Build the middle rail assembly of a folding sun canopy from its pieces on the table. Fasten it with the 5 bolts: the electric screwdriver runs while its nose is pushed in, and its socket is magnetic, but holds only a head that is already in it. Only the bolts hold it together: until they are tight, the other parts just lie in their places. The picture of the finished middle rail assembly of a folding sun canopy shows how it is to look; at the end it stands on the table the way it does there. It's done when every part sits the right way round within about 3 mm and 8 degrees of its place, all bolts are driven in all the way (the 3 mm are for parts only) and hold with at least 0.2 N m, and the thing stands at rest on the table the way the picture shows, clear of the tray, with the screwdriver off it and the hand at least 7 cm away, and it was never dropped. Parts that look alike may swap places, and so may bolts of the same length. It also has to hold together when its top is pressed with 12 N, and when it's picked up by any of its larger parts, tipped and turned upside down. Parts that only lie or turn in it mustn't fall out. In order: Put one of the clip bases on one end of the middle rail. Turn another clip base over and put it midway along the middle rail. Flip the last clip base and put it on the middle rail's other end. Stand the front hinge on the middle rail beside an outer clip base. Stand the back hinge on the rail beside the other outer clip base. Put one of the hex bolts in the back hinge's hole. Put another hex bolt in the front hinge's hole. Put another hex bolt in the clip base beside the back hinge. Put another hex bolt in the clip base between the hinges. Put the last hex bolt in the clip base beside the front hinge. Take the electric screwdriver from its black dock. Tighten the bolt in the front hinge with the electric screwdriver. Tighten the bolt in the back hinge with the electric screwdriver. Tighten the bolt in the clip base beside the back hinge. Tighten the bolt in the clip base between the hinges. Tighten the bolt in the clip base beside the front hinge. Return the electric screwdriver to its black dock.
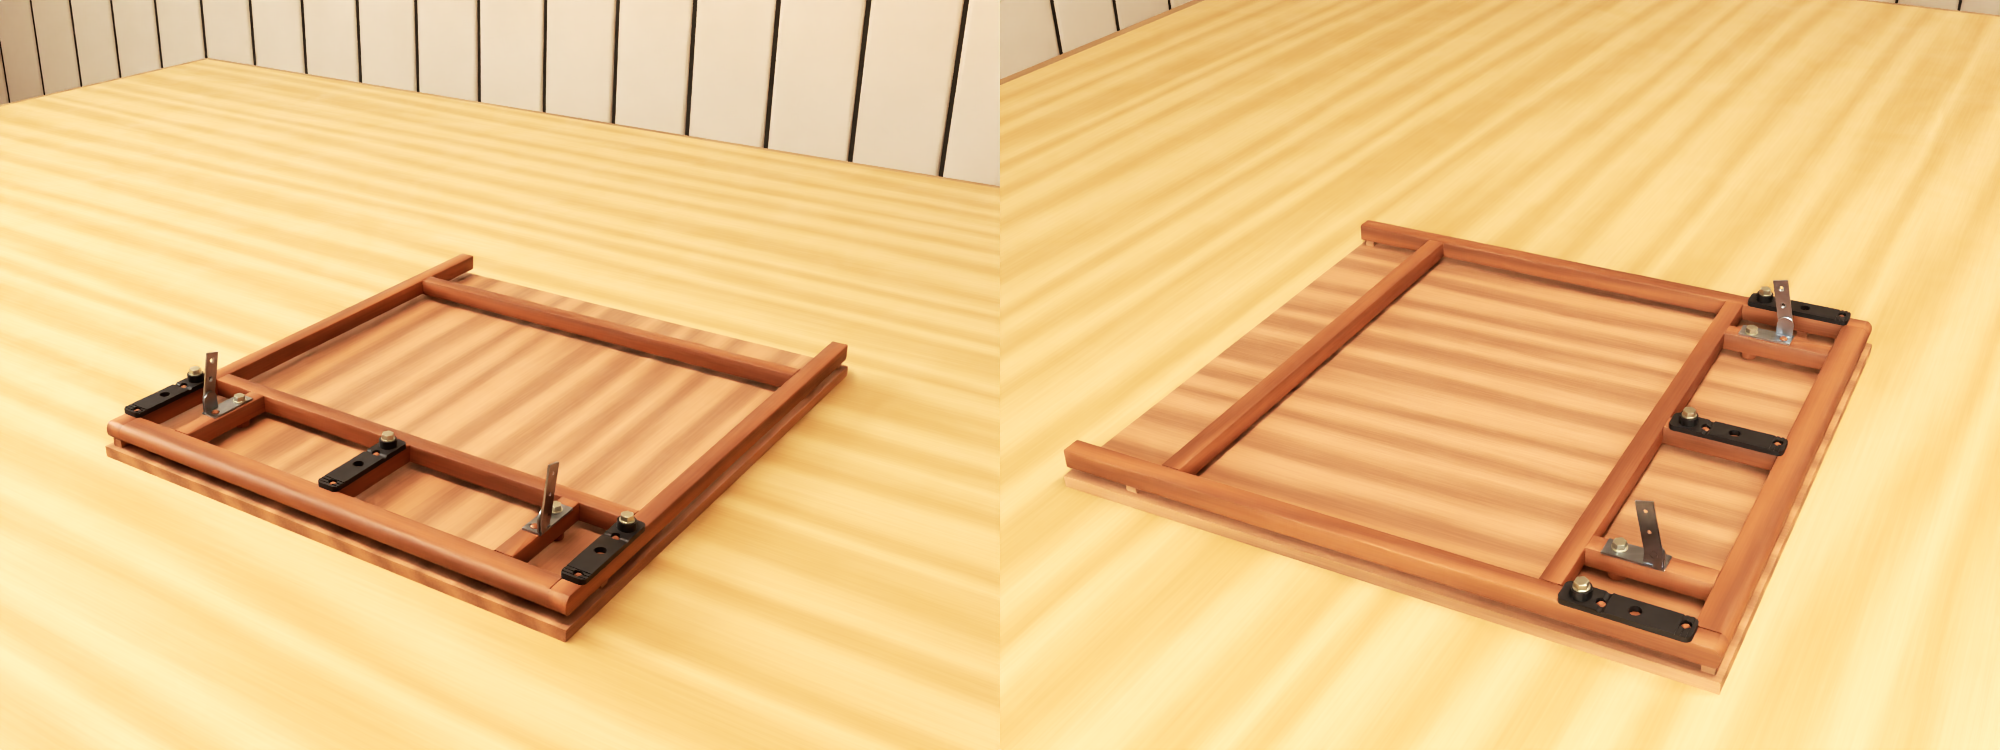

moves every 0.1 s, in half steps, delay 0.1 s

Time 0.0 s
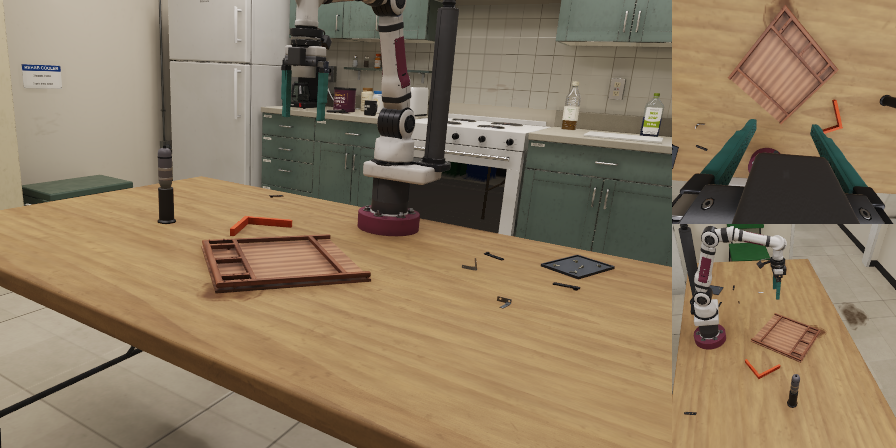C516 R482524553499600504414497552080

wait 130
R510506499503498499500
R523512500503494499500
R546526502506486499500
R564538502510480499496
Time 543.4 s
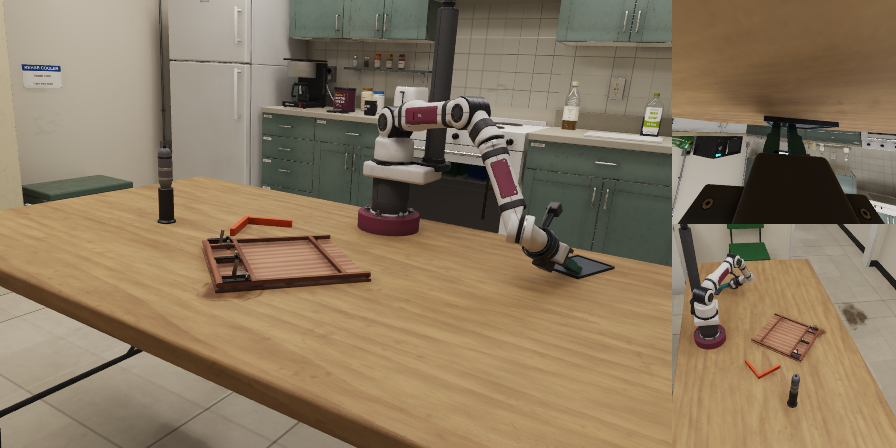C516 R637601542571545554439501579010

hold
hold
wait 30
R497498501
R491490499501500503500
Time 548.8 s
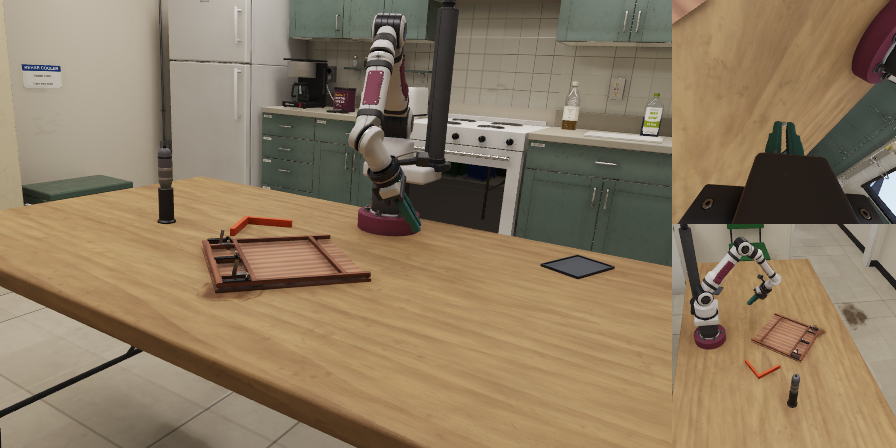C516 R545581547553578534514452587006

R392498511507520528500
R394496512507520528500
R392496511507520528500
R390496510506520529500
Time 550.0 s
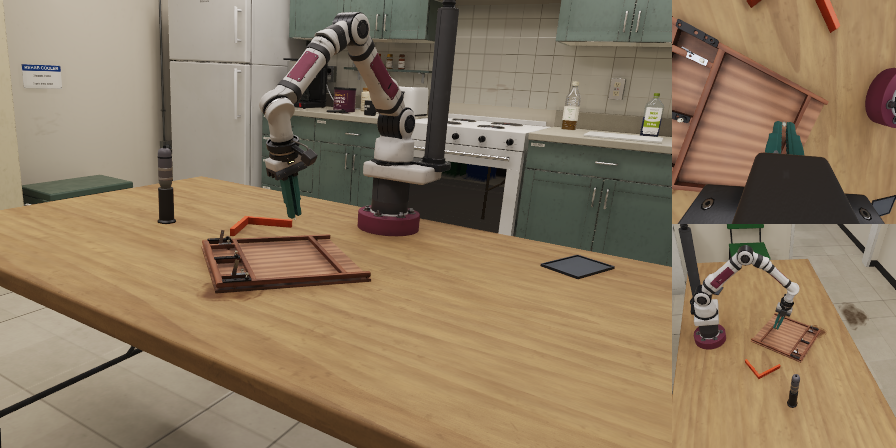C516 R479579555516595526575471559006

R393522514503524530500
R393528514504524528500
R404534511504522528500
R418536511503520525500
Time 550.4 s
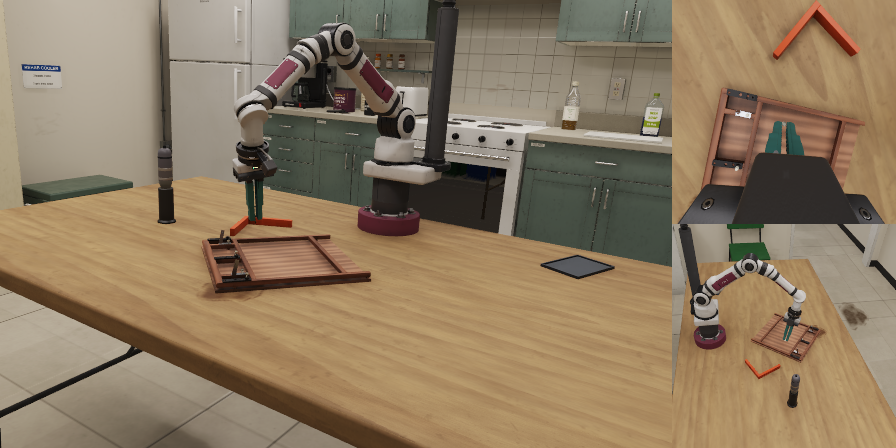C516 R457583558503596527589485543006

R443530509501514517500
R466522505500506512500
R486512501500502507500
hold
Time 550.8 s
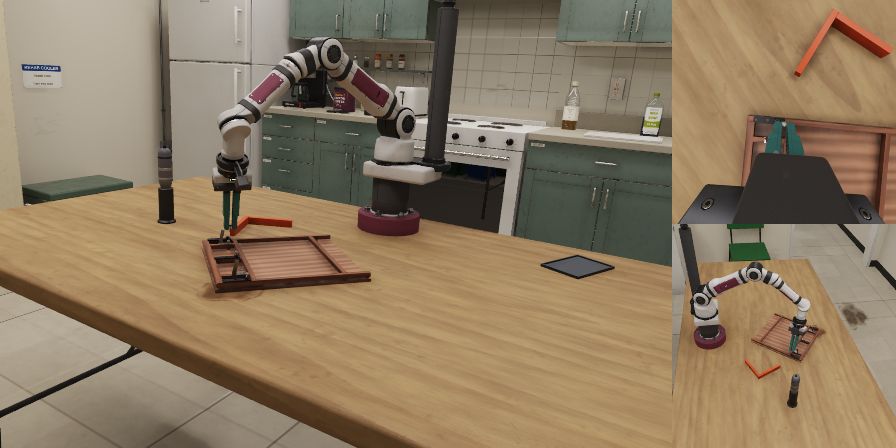C516 R444590560493596529594496534006

hold
hold
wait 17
R498504499
R498508499
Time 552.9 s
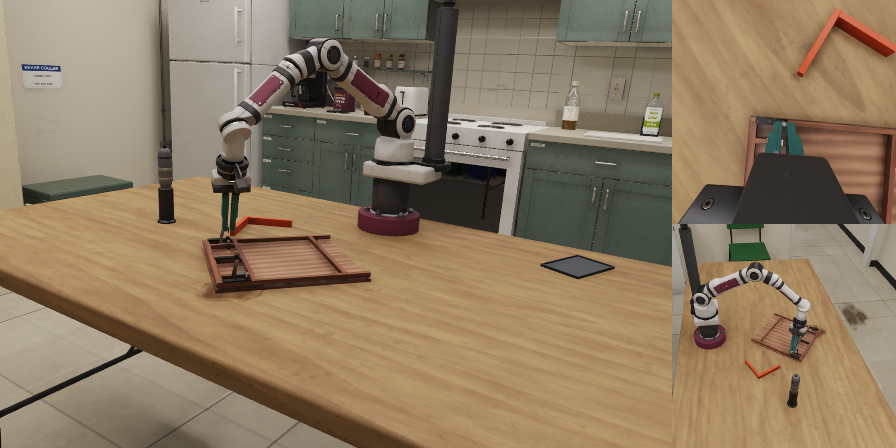C516 R444590560492595529594497533006

R498508499499500502500
hold
hold
hold
hold
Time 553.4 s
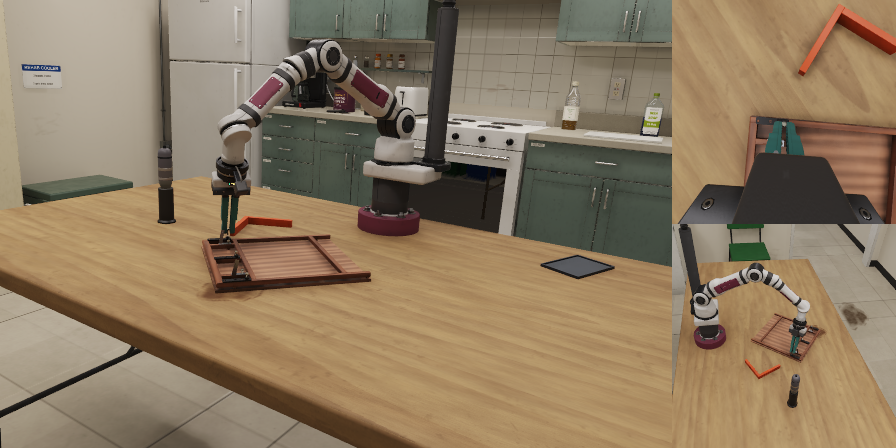C516 R444591560492595529594498533006

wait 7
R500500500499500502500
hold
R500500500499500502500
R500502500
hold
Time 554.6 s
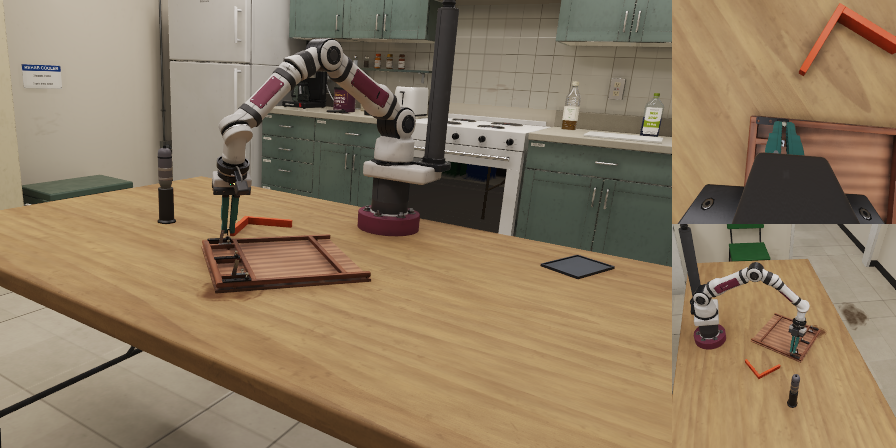C516 R444591560491596528594499533006

R500502500
R500504500
R500506500
R500504500
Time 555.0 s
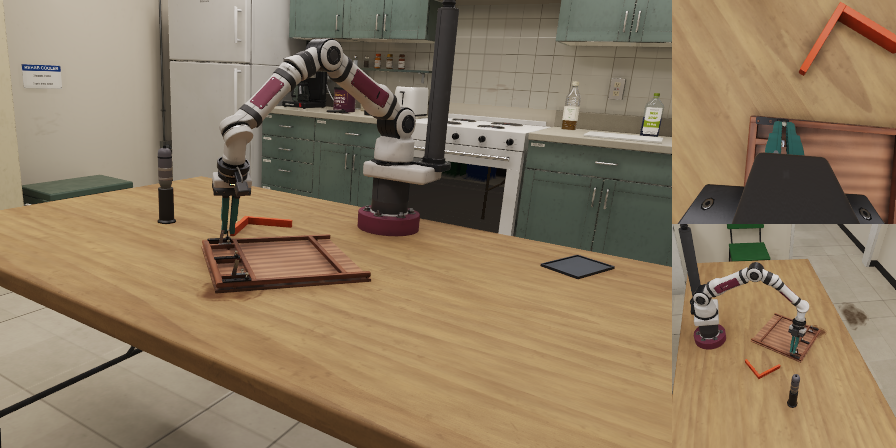C516 R444592560491596528594500533006

R500504500
R500506500
R500506500
R500504500
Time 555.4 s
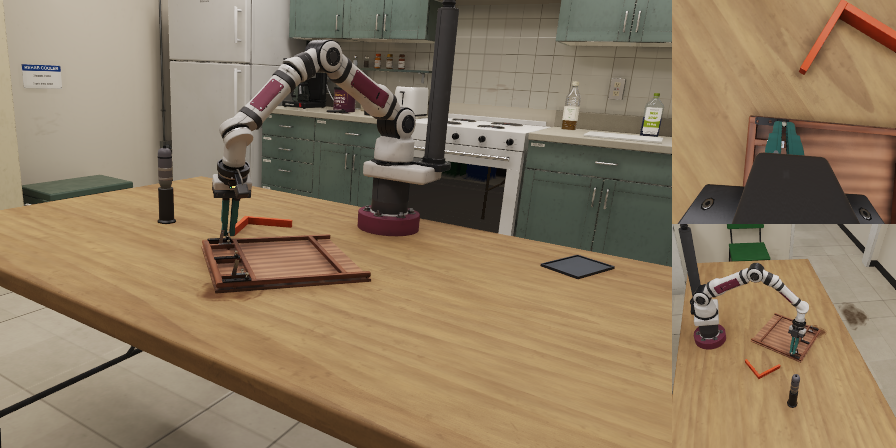C516 R444593560491596528594500533006

R500504500
R500506500
hold
hold
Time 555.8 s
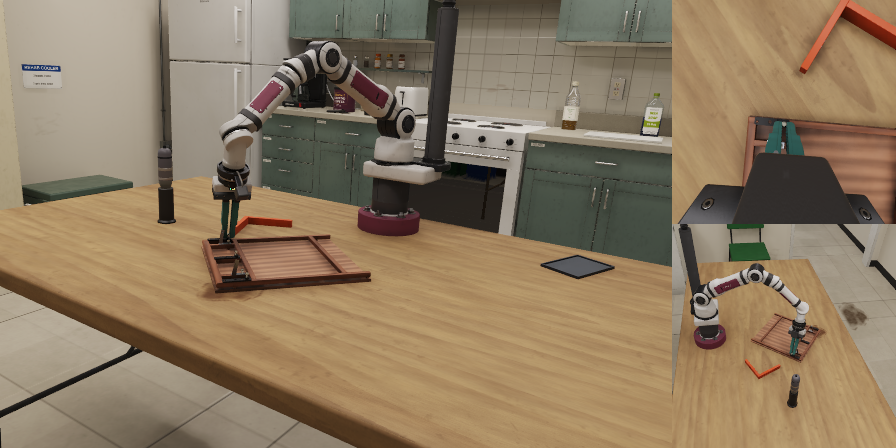C516 R444594560490596528594500533006

hold
hold
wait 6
R500500500500500500515
R500500500500500500508
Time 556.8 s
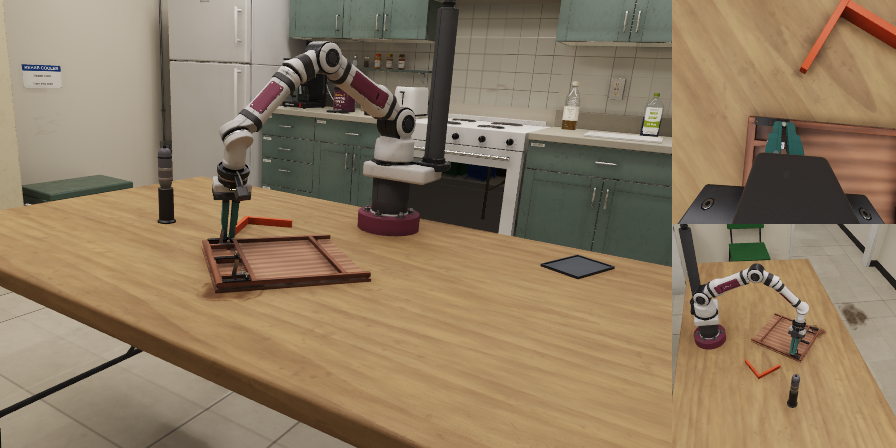C516 R444594560490595528594500533006

hold
hold
hold
R501494498
R502486497
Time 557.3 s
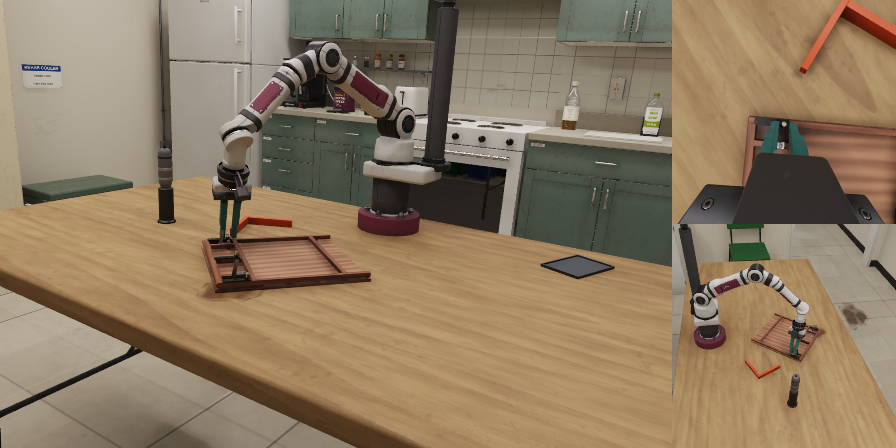C516 R444594560490595528594500533014

R502474497
R502468497
R502478497
hold
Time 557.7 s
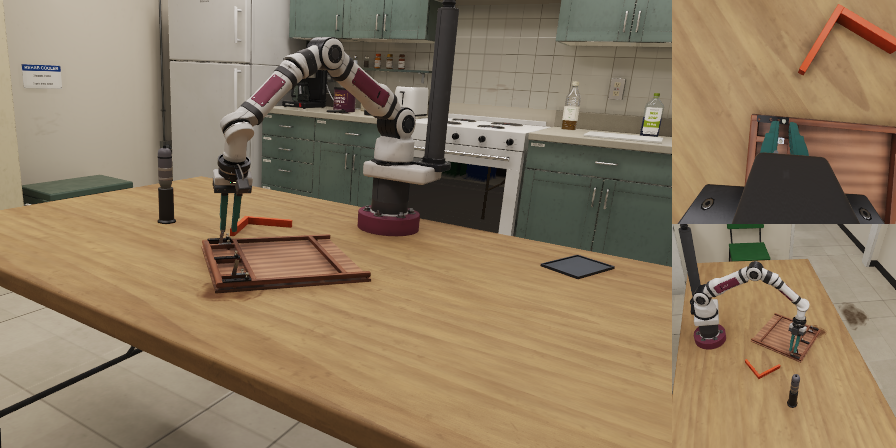C516 R444590559490596528594500533014

hold
hold
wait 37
R500494500
R499486502500500500504
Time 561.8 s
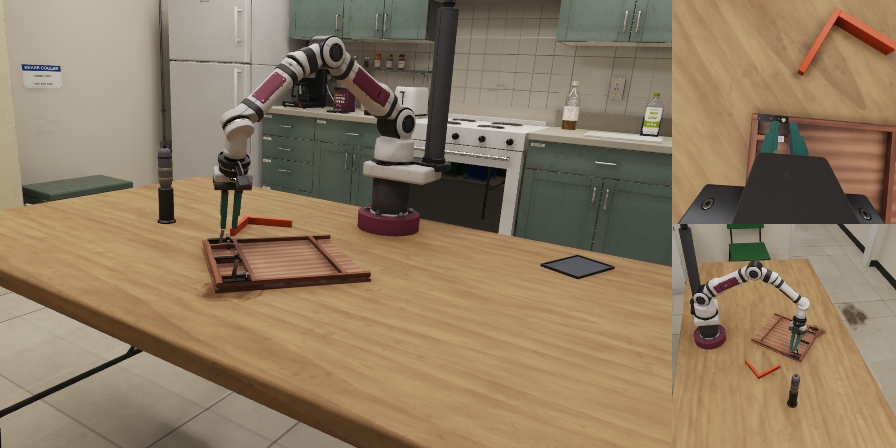C516 R444588559490595528594500533014

R489472510500498500500
R479460520503496499511
R461452533504494500500
R447452545507492500508
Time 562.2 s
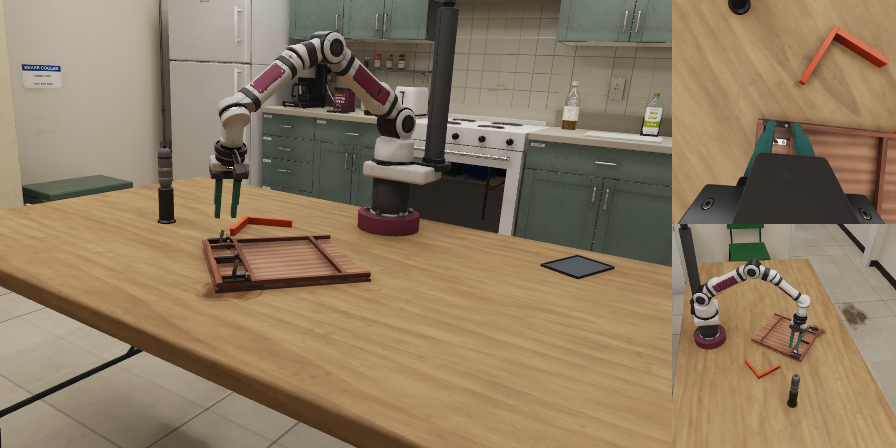C516 R441581562490595529594499535025

R436448555509490501500
R435446561510490504508
R435444564510490504500
R435444564508490502508
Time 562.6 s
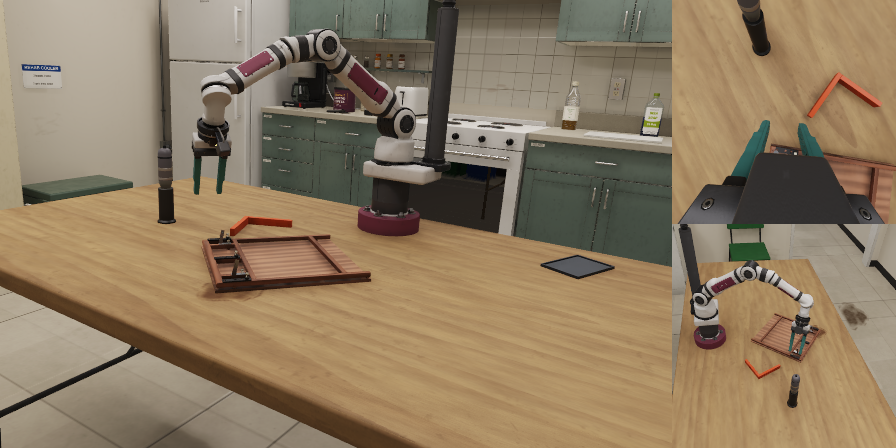C516 R428570574487593533591498542041

R436444562508488502500
R436446562510488504508
R438446563510488504500
R441444565509490505508
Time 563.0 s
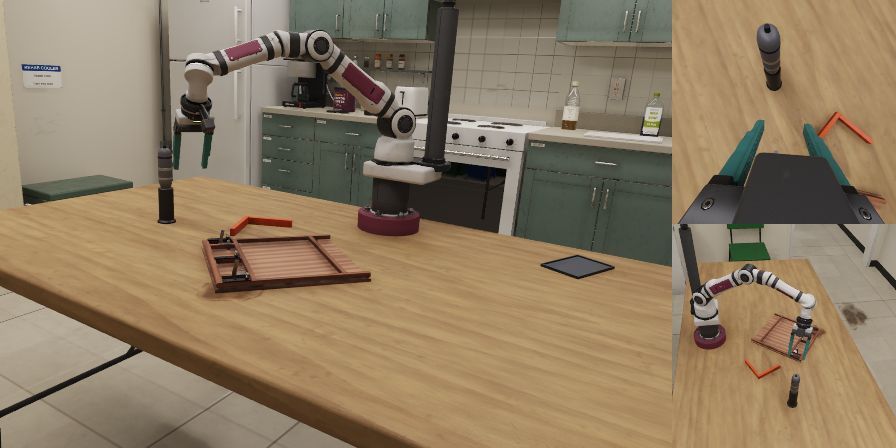C516 R414558587483591537587496549057

R443442566510488506500
R443442566510488506507
R441446565509488505500
R442450563507488507504
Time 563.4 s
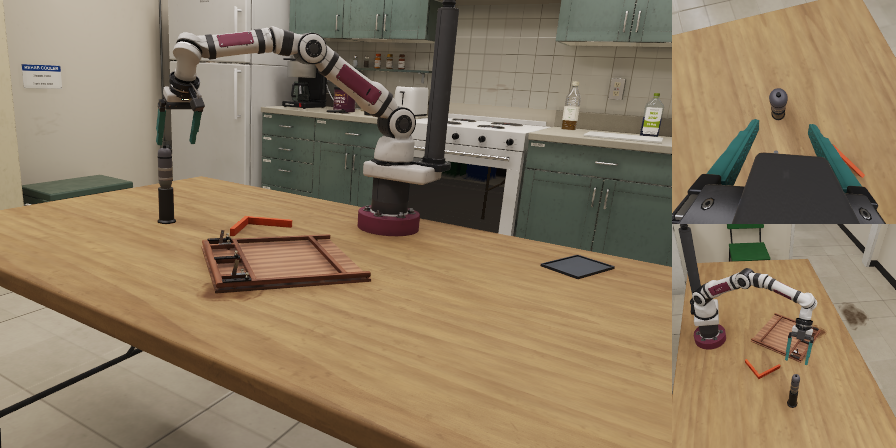C516 R402545602477589541583496556072

R454468552507490507500
R468490537506492506500
R481510519
R491526506
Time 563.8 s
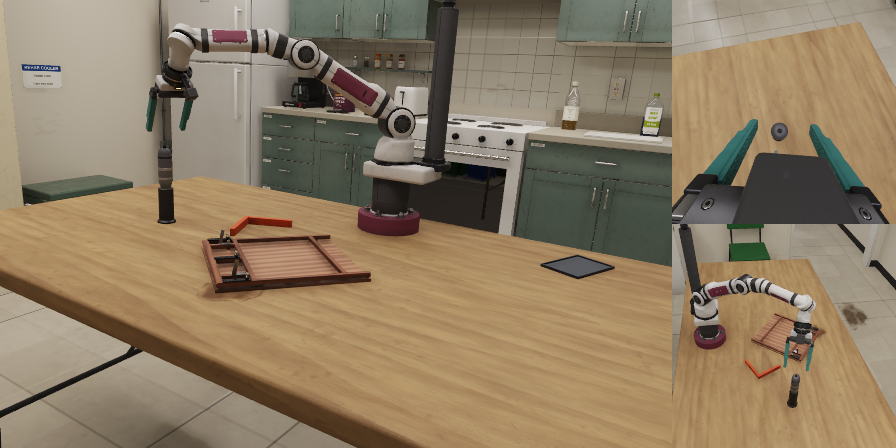C516 R394540612472586542579496561076

R497526501502500501500
R501516498
R501508498
hold
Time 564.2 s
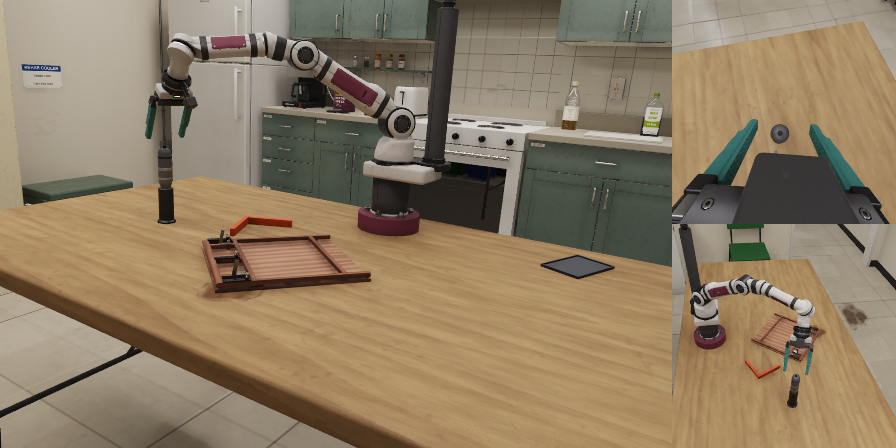C516 R393545612471586543579496561076

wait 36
R500502500
R497508501
R494518501
R493532503
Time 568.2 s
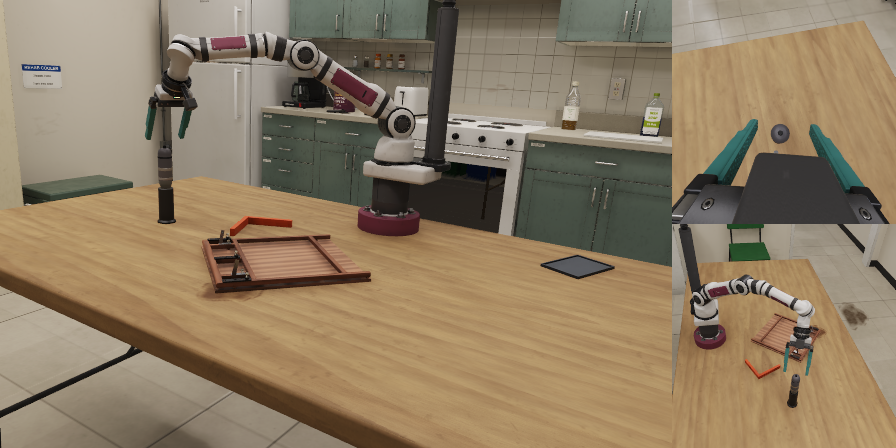C516 R393546612471586543579496561076

R492546502
R494556501
R497558501501498503500
R497554501
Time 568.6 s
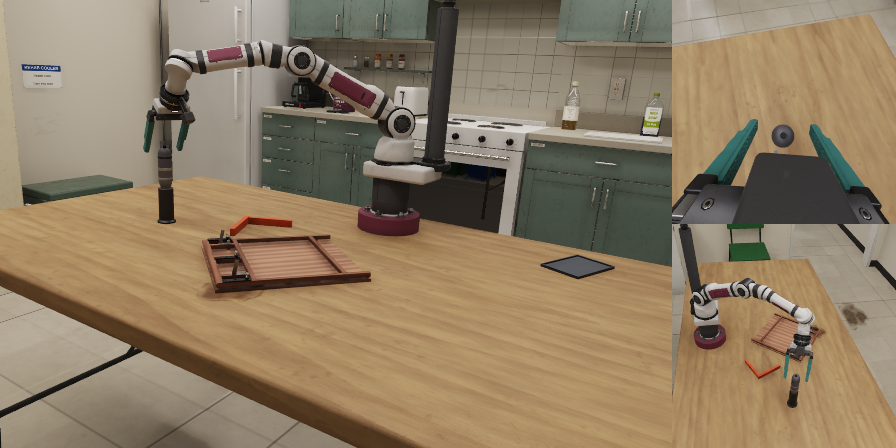C516 R391555612471586543579496561076

R498546499
R500534500
R500520500
R500508500
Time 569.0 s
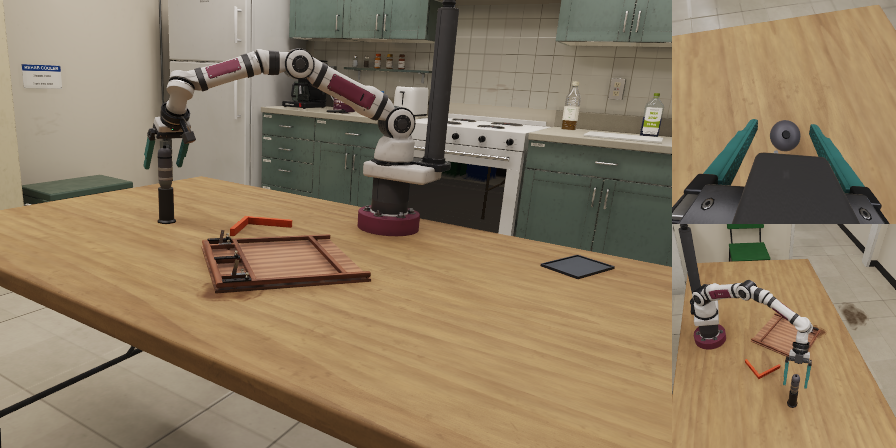C516 R391565612470585543579497562076

hold
hold
hold
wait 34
R500504500500500500486
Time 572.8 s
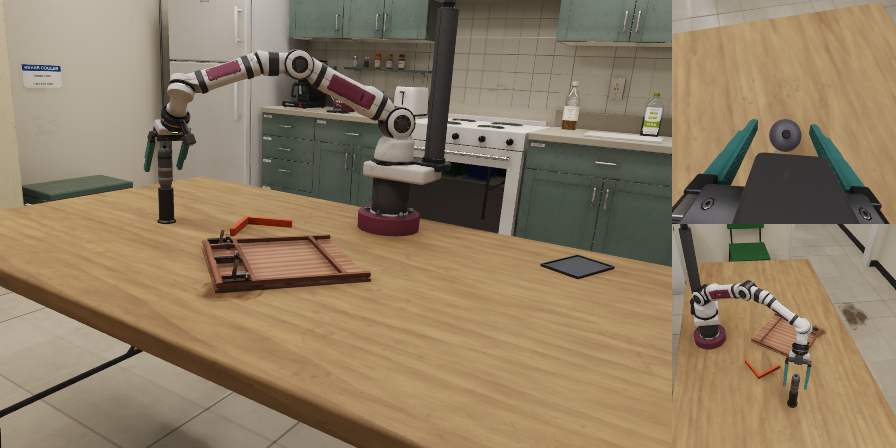C516 R391566612470585543579497562076

R502514501
R501524503500500500476
R499530502
R500528500500500500485
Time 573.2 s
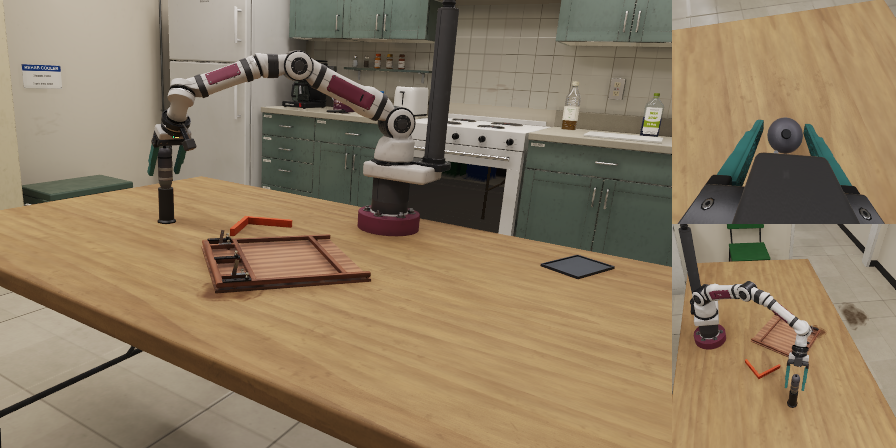C516 R391570613470585543578497562053

R500520500
R500514500500500500460
R500508500500500500460
R500504500498500499490
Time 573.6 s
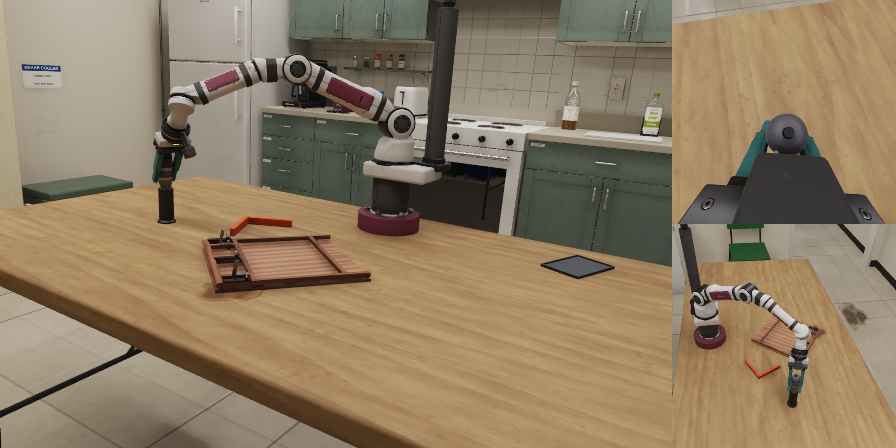C516 R391573613470585543579497562035

R500504500498500499490
R500504500500500500490
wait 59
R500502500
R502496501
R503484499
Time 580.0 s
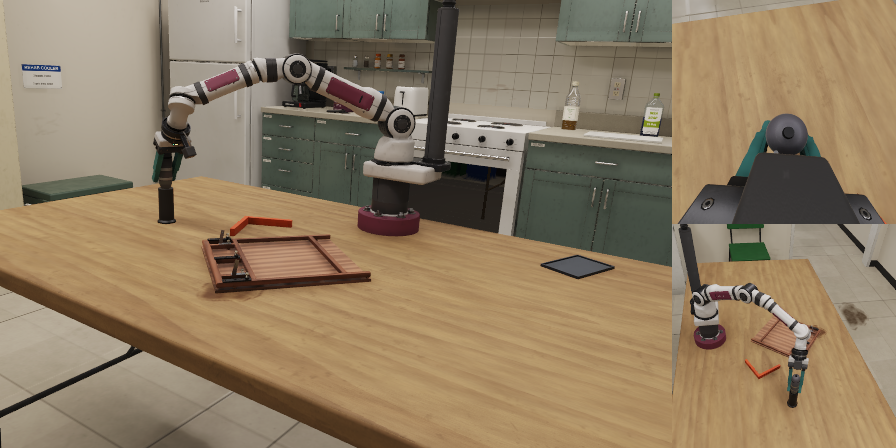C516 R391573613470585543578497562035

R503468499
R501454498
R498444499
R500436500
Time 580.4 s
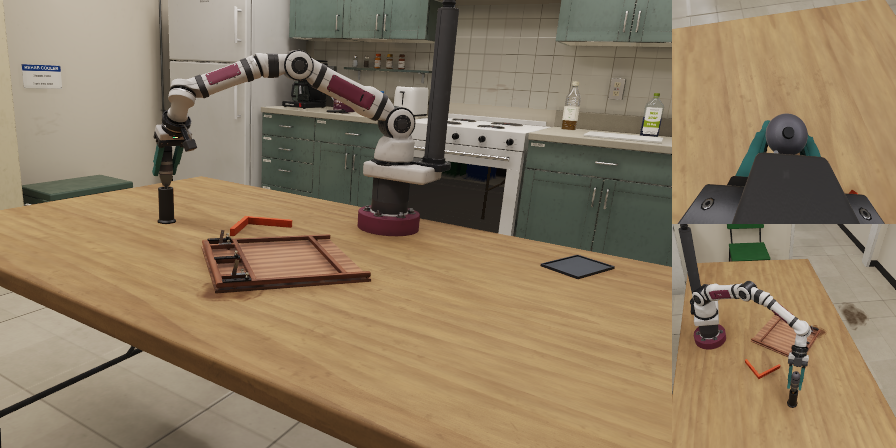C516 R392568612470585542578497562035

R500430500
R502428497
R504428493
R515442479501502498500
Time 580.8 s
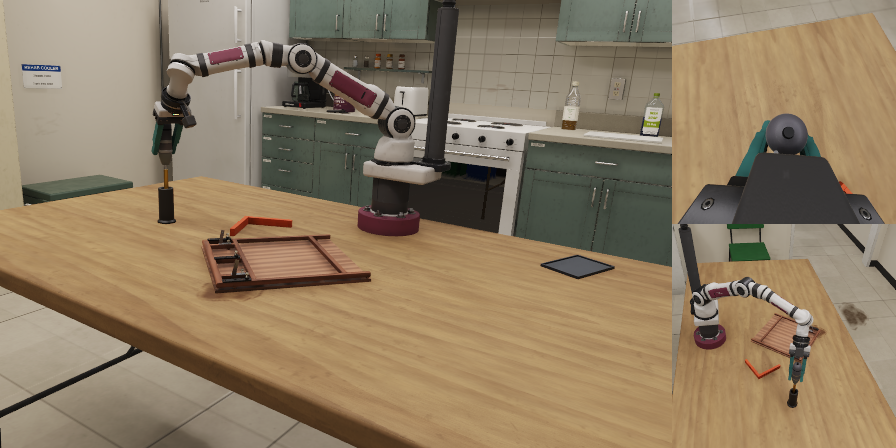C516 R392553612470585542578497562035

R531462461502502497500
R546486444502502497500
R558508432500502496500
R565518425500502496500
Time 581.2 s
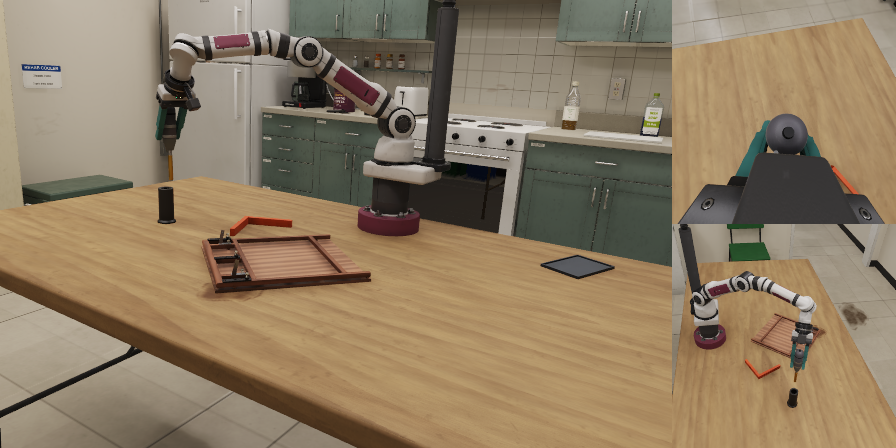C516 R398545604472585544579495561035

R569520422
R569518422
R570518423
R570520423
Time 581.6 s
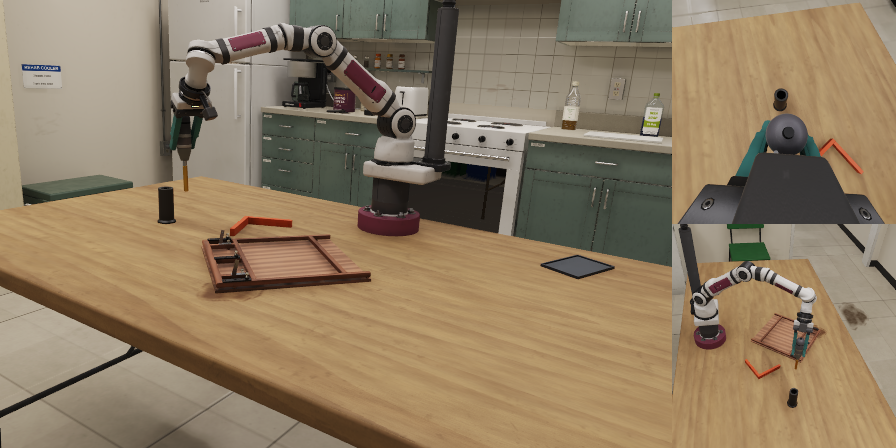C516 R412549588473586544579494561035

R573520423
R572522425498500499500
R572524425497498501500
R570524428
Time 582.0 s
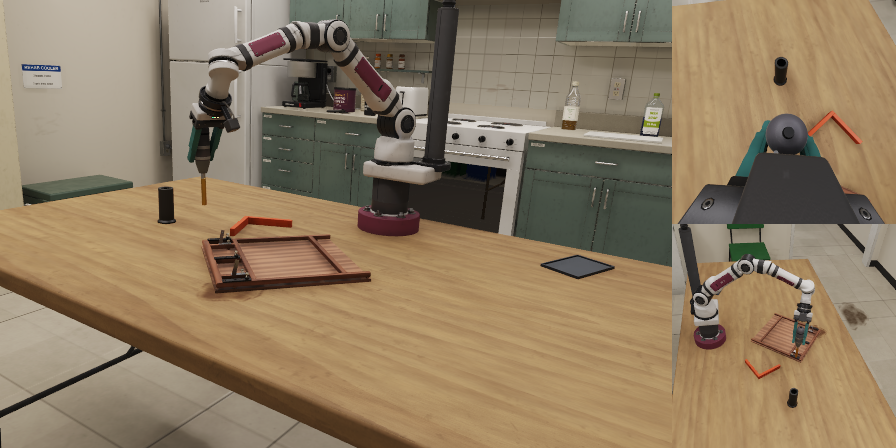C516 R427553572472586544579495561035

R566524435497498501500
R555520449
R539514463
R522510479500500500500
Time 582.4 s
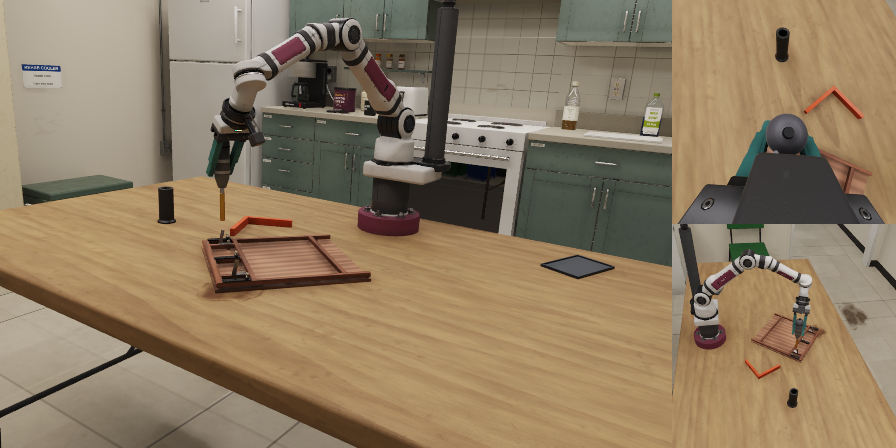C516 R440558558470586542578496562035

hold
hold
hold
hold
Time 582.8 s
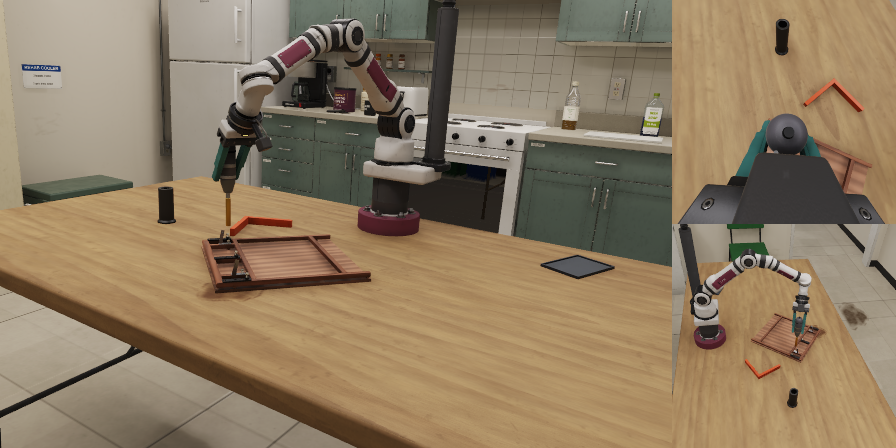C516 R443559555470586542578496562035

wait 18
R501500503497500501500
R500506507493500500500
R500512512489500498500
R500510512491500499500
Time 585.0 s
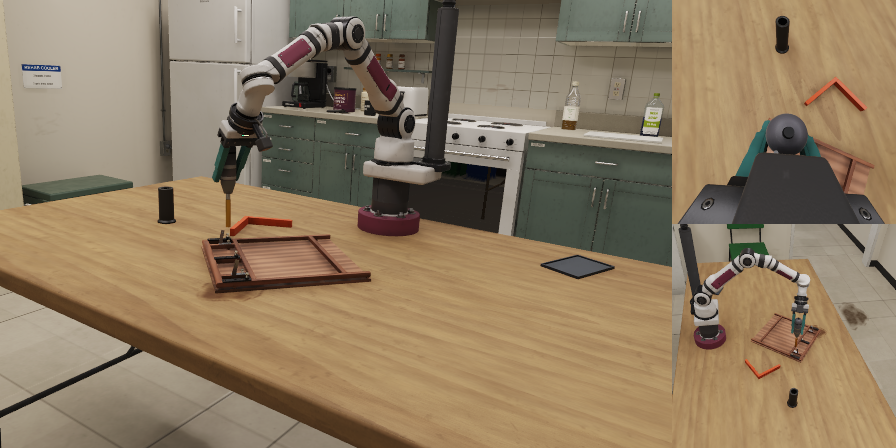C516 R443561557470587539578499562035

R501504506496500500500
hold
hold
hold
hold
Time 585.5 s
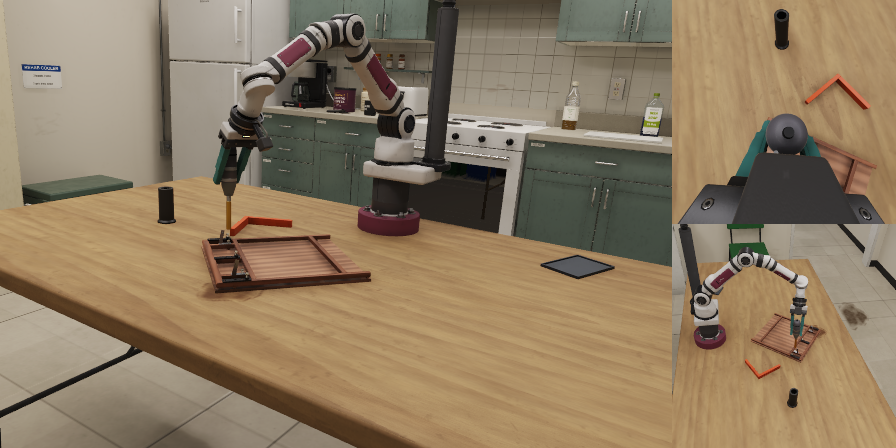C516 R443562558471589536578500562035

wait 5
R500502500
R500506500
R501510498
R499514497
R499514497
